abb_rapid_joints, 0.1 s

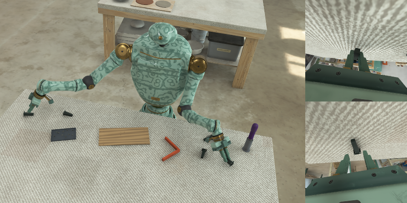R joints 40 37 35 64 24 -95 54, 457 -753 63, 17 -52 -84, 95 32 0, 42. L joints 30 -10 39 107 0 -80 24, 515 504 39, 50 54 -68, -73 68 1, 15. Torso joints 255. Base. Camera 1775 235 1441, -75 -12 -65, -21 97 7
T_ROB_R: MoveAbsJ [39.9,36.7,35.2,64.4,23.5,-94.6,53.6], vmax, fine, tool0;
T_ROB_R: g_MoveTo 41.8;
T_ROB_L: MoveAbsJ [30.2,-10.0,39.2,107.1,-0.4,-79.7,24.0], vmax, fine, tool0;
T_ROB_L: g_MoveTo 14.8;
Set_torso [254.5];
Set_base [0.0,0.0,0.0];

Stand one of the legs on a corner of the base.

T_ROB_L: MoveAbsJ [29.7,-10.3,37.3,111.9,4.8,-84.7,18.3], vmax, fine, tool0;
T_ROB_L: g_MoveTo 0.0;
